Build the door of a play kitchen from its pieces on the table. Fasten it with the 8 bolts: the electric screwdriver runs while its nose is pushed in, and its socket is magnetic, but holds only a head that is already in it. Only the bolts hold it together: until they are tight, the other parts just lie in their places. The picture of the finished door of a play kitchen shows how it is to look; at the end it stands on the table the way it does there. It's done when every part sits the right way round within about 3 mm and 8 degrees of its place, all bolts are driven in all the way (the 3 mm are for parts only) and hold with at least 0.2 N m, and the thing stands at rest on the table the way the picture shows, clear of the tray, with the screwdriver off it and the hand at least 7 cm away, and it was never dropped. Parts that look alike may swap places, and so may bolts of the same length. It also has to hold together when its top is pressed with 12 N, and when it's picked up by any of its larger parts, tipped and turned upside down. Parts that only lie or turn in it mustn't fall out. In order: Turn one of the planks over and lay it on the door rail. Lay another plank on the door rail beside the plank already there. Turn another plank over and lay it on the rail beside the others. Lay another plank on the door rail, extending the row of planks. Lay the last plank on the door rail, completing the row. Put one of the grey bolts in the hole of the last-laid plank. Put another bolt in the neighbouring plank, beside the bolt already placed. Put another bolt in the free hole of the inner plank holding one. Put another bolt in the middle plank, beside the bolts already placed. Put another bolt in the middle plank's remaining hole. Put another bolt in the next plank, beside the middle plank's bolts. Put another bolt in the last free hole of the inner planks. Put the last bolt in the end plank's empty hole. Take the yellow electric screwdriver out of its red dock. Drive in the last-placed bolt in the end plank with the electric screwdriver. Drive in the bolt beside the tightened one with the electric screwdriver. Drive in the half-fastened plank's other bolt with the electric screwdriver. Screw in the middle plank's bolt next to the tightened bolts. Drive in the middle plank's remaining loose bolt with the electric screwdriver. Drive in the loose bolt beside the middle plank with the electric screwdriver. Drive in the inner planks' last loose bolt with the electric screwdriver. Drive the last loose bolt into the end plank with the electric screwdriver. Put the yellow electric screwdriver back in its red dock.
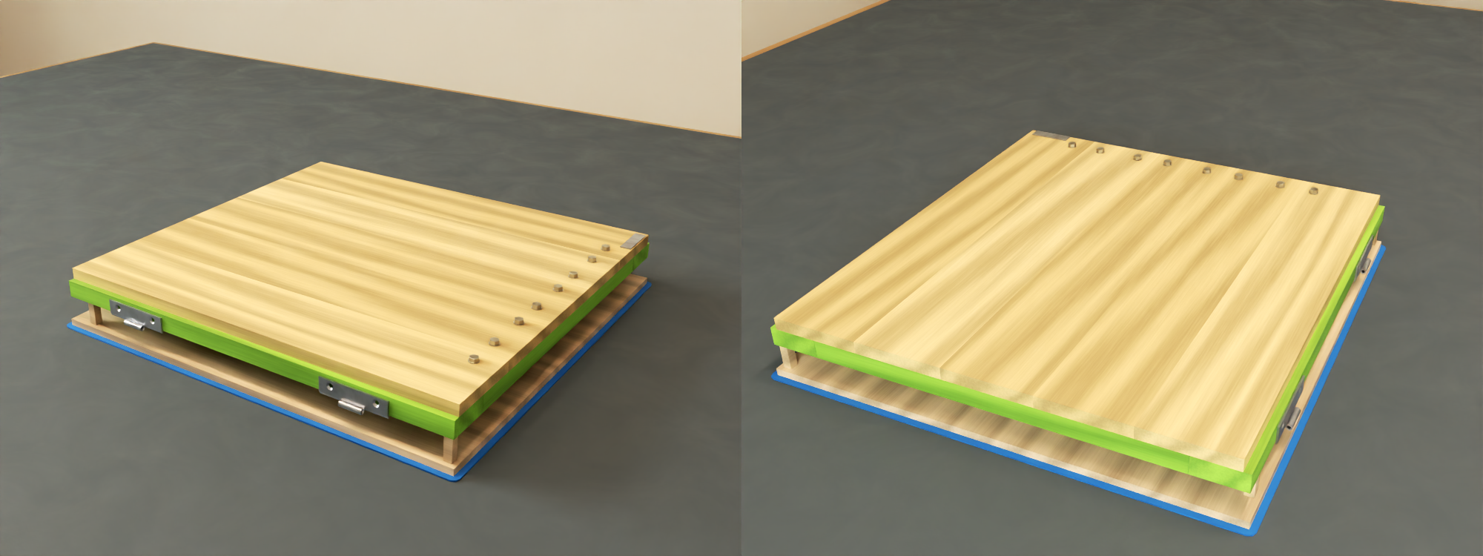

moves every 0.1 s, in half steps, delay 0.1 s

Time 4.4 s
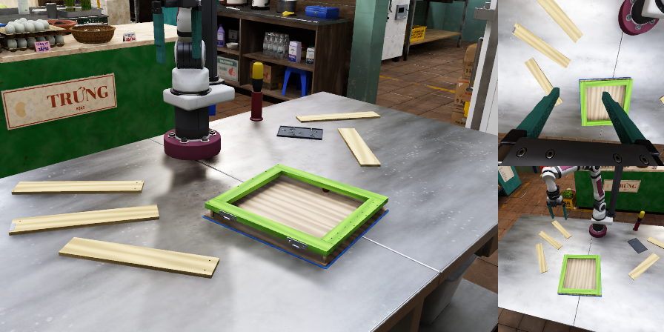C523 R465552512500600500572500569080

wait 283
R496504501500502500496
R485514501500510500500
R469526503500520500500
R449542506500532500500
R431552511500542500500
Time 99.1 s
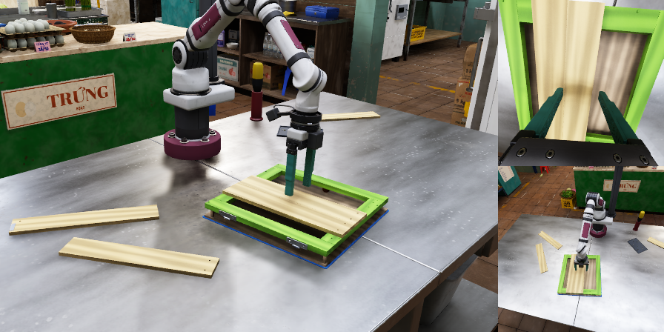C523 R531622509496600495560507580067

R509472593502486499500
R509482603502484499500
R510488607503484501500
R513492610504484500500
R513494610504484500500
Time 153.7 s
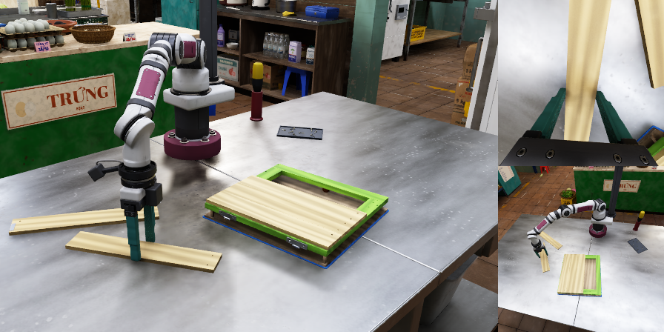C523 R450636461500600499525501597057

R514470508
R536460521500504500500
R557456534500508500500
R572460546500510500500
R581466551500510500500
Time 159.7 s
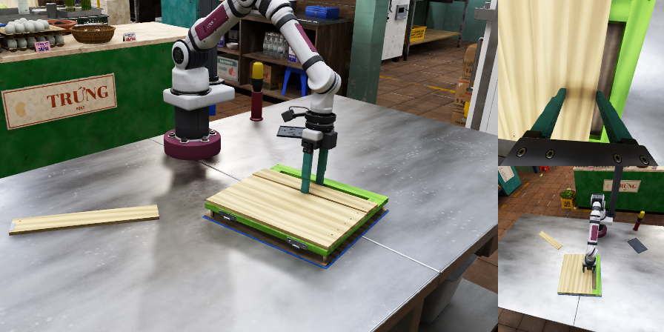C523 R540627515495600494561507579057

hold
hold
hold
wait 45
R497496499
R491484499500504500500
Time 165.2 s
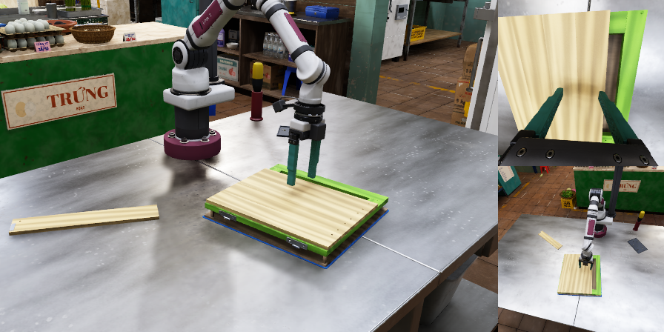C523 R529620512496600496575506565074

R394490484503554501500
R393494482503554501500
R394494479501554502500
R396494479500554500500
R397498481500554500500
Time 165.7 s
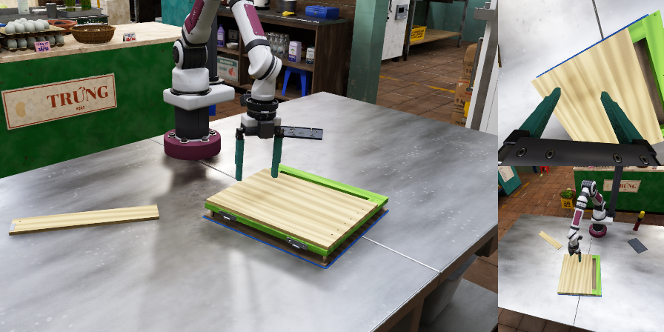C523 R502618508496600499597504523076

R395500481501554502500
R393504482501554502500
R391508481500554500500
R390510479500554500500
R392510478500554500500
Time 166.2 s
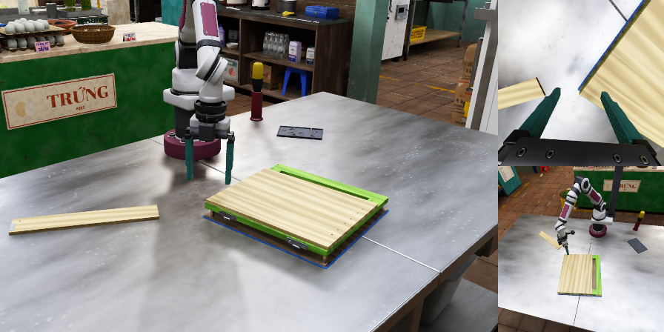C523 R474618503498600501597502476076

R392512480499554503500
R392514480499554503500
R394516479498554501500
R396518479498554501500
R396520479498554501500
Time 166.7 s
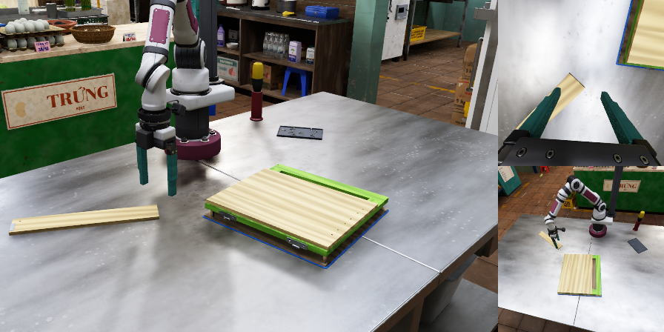C523 R447622498500600502575501433076

R396522479499552503500
R397528481499552503500
R401534481496550501500
R413542483496544501500
R433546486497534503500
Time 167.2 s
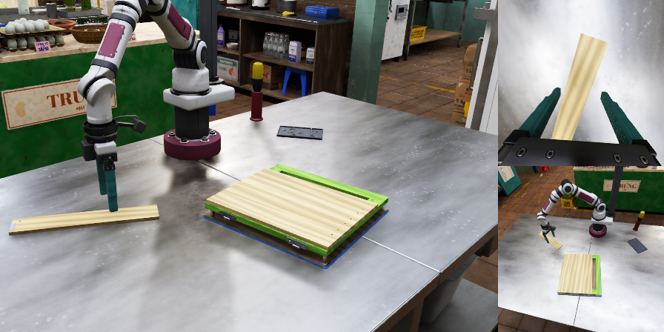C523 R421629493502600501537500407076

R459542492499520503500
R479532495
R493518498499502503500
hold
hold
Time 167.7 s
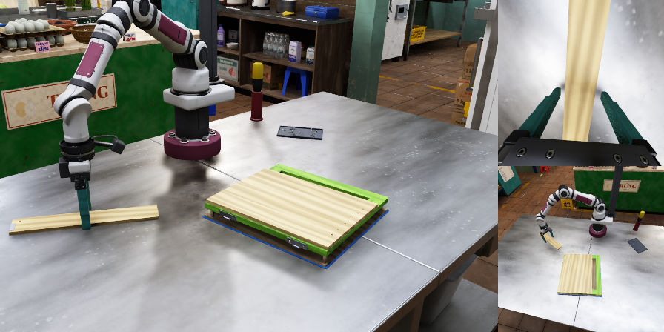C523 R413637492501600500525500403076

hold
hold
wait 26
R498498501
R499498503500502500460
R499498503500502500460
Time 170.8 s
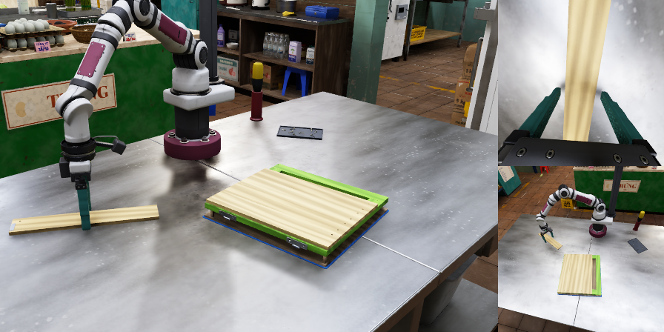C523 R413636492500600500525500403076

R500500500500500500460
R500500500500500500460
R500500500499500498490
R500500500500500500490
R500500500500500500490
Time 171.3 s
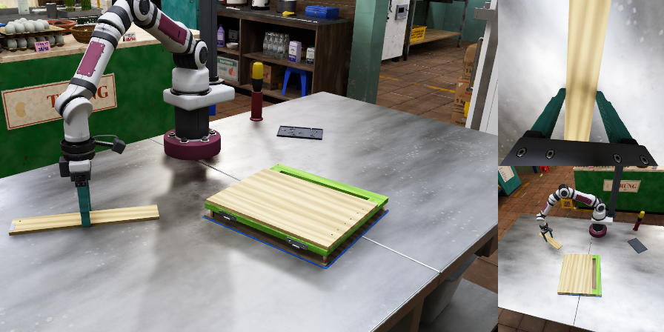C523 R413636492501600500525500403056

hold
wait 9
R500498500
R505486502500498500500
R514472503500492500500
R540462509500482500500
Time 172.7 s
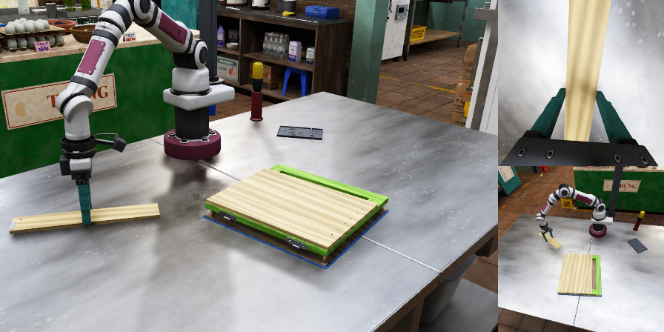C523 R414634492500600499527499404056

R566458516502470499500
R585460522502462499500
R594466525504456499500
R600474529504452499500
R602478528502452499500
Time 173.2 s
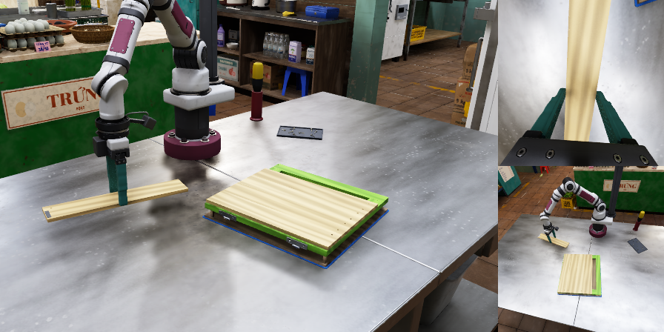C523 R435625498499600500558501419056

R604480528502452499500
R604482528502452499500
R604486528504452499500
R602488528504452499500
R605492529502450499500
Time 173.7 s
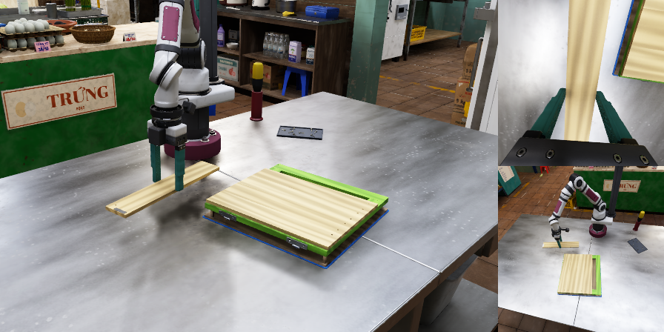C523 R462620505498600501587503450056

R607494529502450499500
R609496528502450499500
R609496528502452499500
R609496528501452497500
R608494526501450497500
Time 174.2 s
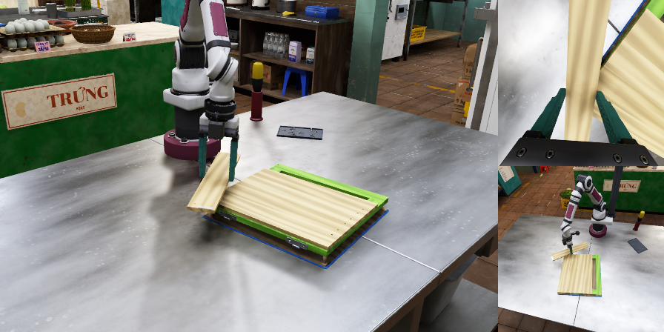C523 R490619512496600500600504492056

R606494527502450499500
R606496527502452499500
R606498527501452497500
R606500527499450498500
R607504524499450498500
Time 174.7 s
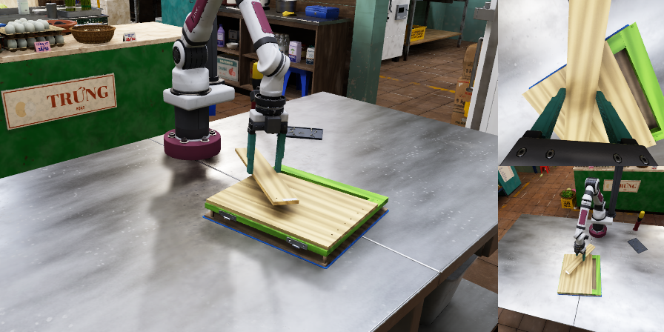C523 R517618519495600499593505535056

R607506524500450500500
R605510525500452500500
R603514526499452498500
R594520523501456497500
R579524518501462497500
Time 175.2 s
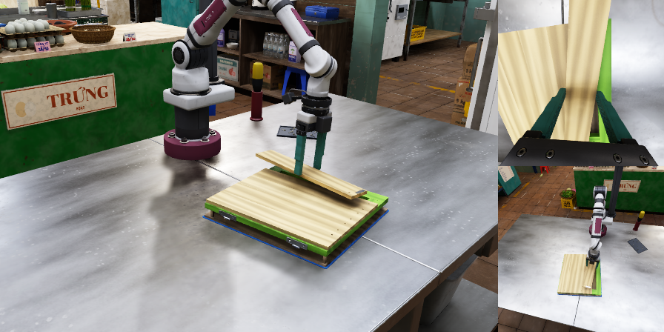C523 R543621525495600496570506571056

R554528512499474498500
R531526508499486498500
R514516503
hold
hold
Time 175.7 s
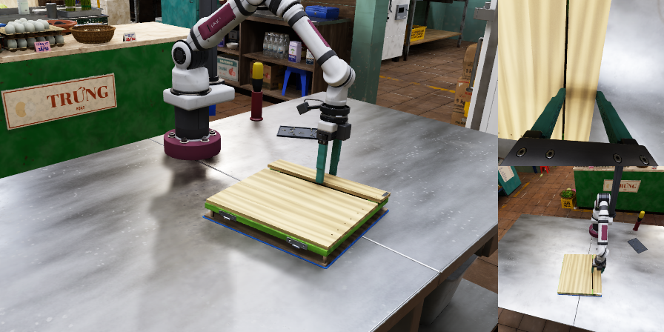C523 R551626527496600496561506579056

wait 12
R497500499
R492502496
R490504495
R492504496
R497504499
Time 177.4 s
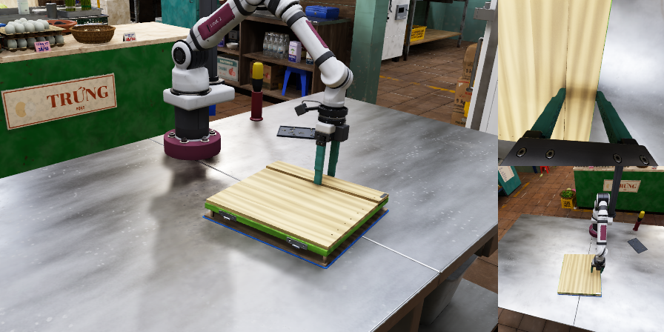C523 R549627526496600496561506579056

hold
R500500500
hold
R500500500500500500500
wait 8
R500498500500500500514
R500500500500500500511
hold
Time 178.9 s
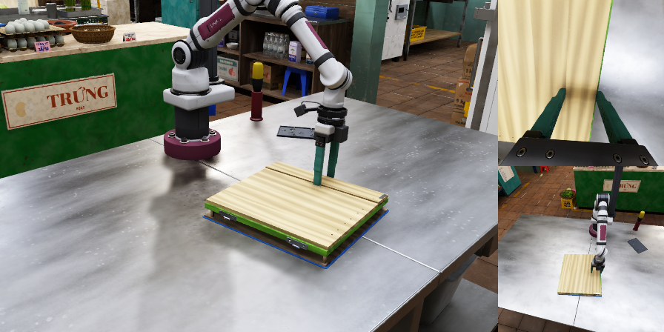C523 R549627526496600496561506579068

hold
hold
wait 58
R498498501
R498486507
R499472522500496500500
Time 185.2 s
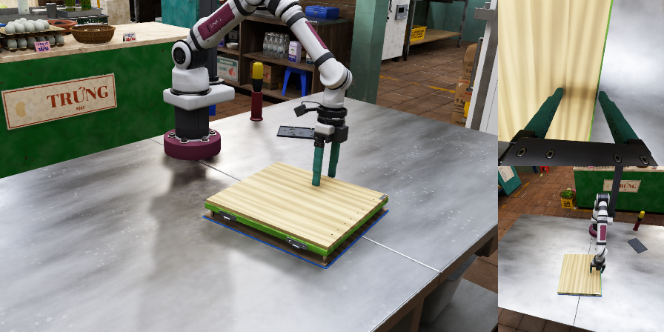C523 R549627526496600496561506579067

R497468550500490500500
R497470578502484499460
R498478599502482499460
R498486610502480499460
R496492615504478500460
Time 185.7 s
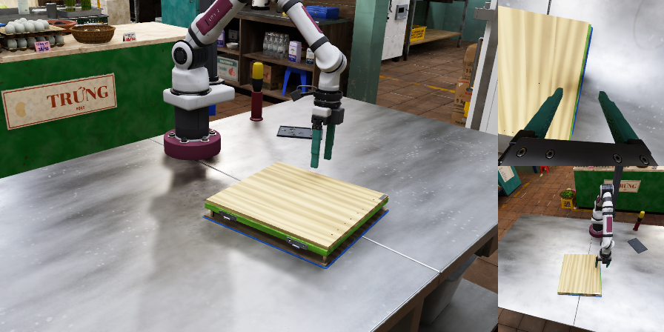C523 R549620544498600495552506585056

R496496615504478500464
R495498613504478500500
R495500613504478500500
R497502614504478500500
R497506614504478500500
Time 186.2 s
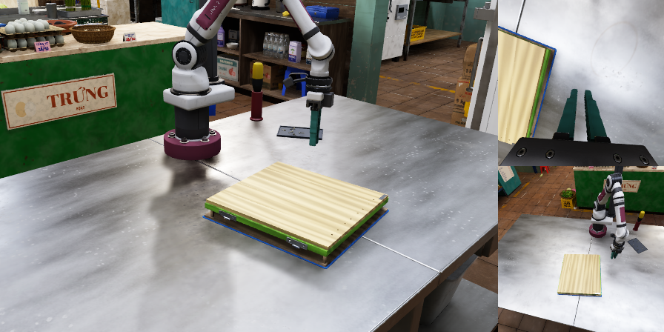C523 R547619573498600496534505594013

R499508613504478499500
R499510613506478500500
R497512614506478500500
R495512613506478500500
R497510614504478500500
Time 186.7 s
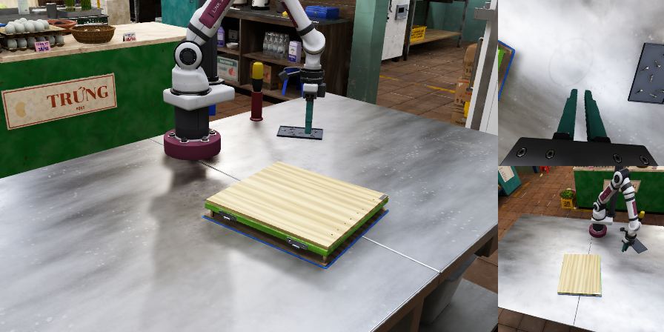C523 R547621602500600497515503599013

R497512614504478500500
R496522615504478500500
R497530612506478500500
R496538599506480500500
R496544581504484500500
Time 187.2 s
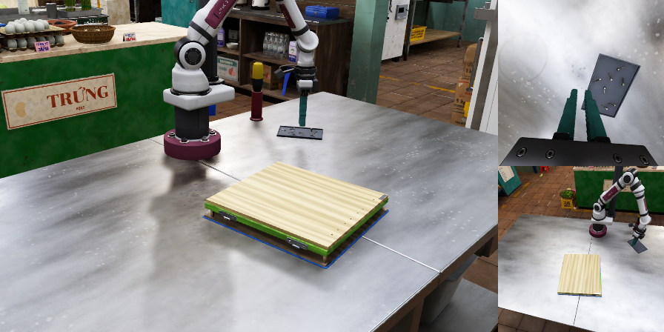C523 R546626631500600498496502600013

R497542550504490500500
R499534526
R500520511
hold
hold
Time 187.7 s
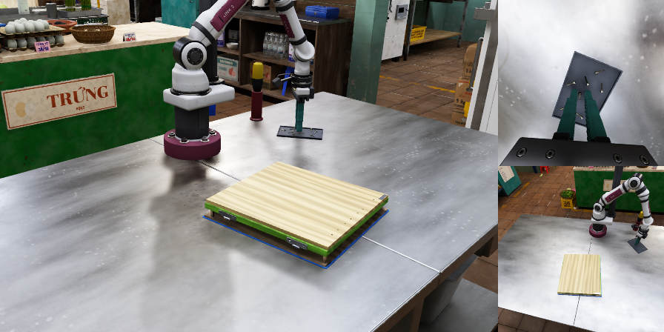C523 R546635640500600500490500599013

hold
hold
hold
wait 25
R501506497
R500508496
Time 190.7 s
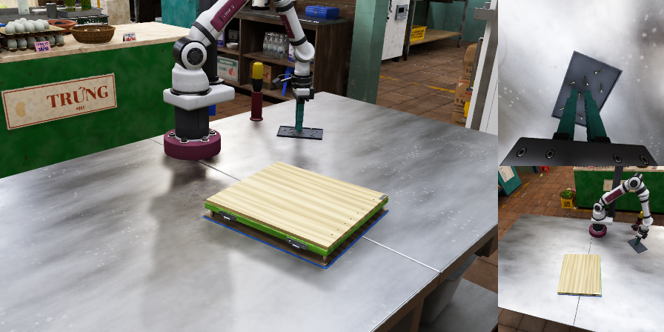C523 R546635640500600501490499599013

R500508496
R501510497
R500512500
R500512500500500500487
hold
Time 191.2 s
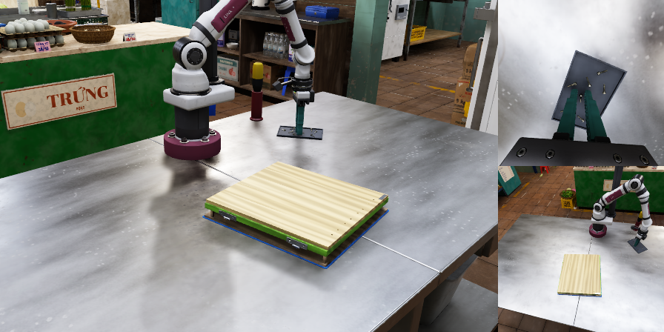C523 R546637640500600500490499599013

hold
hold
hold
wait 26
R499500498500498500500
R501484491498496501500
